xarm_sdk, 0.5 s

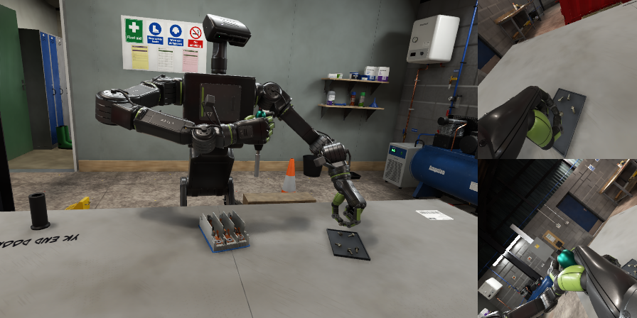R 396 113 341, -68 73 11, 73 66 15, 0, tips 35 63 103, 20 37 68, 5 36 68, -9 32 65, -21 30 63. L 553 312 52, 4 -21 -98, -88 -47 7, 0, tips 18 -41 106, 19 -54 108, 7 -45 63, -10 -43 56, -22 -42 51. Base. Camera 1237 -176 441, -94 22 -25, 21 98 6
right.set_servo_cartesian([395.5, 112.9, 340.5, 53.0, -79.4, -100.3])
right.set_gripper_position(0)
right.move_thumb(34.8, 63.1, 103.1)
right.move_index(20.0, 37.2, 68.2)
right.move_middle(5.5, 36.3, 68.3)
right.move_ring(-9.1, 32.3, 64.7)
right.move_little(-21.1, 30.4, 62.7)
left.set_servo_cartesian([552.8, 311.8, 51.8, 175.8, -11.9, -60.7])
left.set_gripper_position(0)
left.move_thumb(17.6, -40.7, 105.9)
left.move_index(18.9, -53.6, 107.8)
left.move_middle(6.6, -45.0, 62.8)
left.move_ring(-9.9, -42.8, 55.9)
left.move_little(-21.6, -41.8, 50.9)
base.move(0.0, 0.0, 0.0)

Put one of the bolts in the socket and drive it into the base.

right.set_servo_cartesian([394.9, 120.6, 341.5, 54.3, -79.6, -101.6])
right.move_thumb(34.1, 64.3, 102.3)
right.move_index(20.0, 47.0, 57.3)
right.move_middle(5.2, 45.3, 56.3)
right.move_ring(-11.0, 42.3, 49.7)
right.move_little(-23.1, 40.4, 45.8)
left.set_servo_cartesian([511.8, 261.1, 74.2, 167.5, -42.2, -68.5])
left.move_thumb(20.8, -58.3, 94.6)
left.move_index(23.4, -35.8, 94.4)
left.move_middle(6.6, -44.7, 62.8)
left.move_ring(-10.0, -43.0, 55.6)
left.move_little(-21.3, -41.6, 51.0)
base.move(-0.1, 0.2, 0.0)
